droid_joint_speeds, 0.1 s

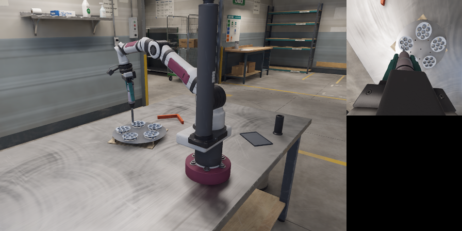R joints 7 55 44 -38 100 78, 528 -93 184, -5 -13 -99, -91 41 0, 32. Camera -425 704 510, 61 -72 -33, -77 -64 -1

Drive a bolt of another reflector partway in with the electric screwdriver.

[0.00, 0.00, 0.00, 0.00, 0.00, 0.00, 0.99]
